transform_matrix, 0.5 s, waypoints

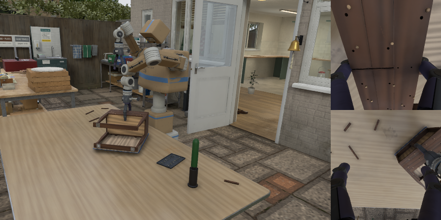R 346 -10 434, 0 0 -100, -1 100 0, 126, tips 0 -74 146, 0 74 147. L 390 193 146, 0 0 -100, 69 72 0, 93, tips 0 54 148, 0 -56 148. Base. Camera 1138 1615 654, -57 -77 -28, -81 59 4
right matrix: -1.000 -0.005 -0.005 0.346 -0.005 1.000 -0.004 -0.010 0.005 -0.004 -1.000 0.434; gripper: 0.126; thumb: 0.000 -0.074 0.146; index: 0.000 0.074 0.147
left matrix: -0.719 0.695 0.002 0.390 0.695 0.719 -0.001 0.193 -0.002 0.000 -1.000 0.146; gripper: 0.093; thumb: 0.000 0.054 0.148; index: 0.000 -0.056 0.148
base: 0.000 0.000 0.000

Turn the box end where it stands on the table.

right matrix: -1.000 -0.005 -0.004 0.346 -0.005 1.000 -0.004 -0.011 0.004 -0.004 -1.000 0.434
left matrix: -0.592 0.806 0.017 0.384 0.806 0.591 0.017 0.213 0.003 0.024 -1.000 0.139; gripper: 0.078; thumb: 0.000 0.037 0.148; index: 0.000 -0.020 0.146
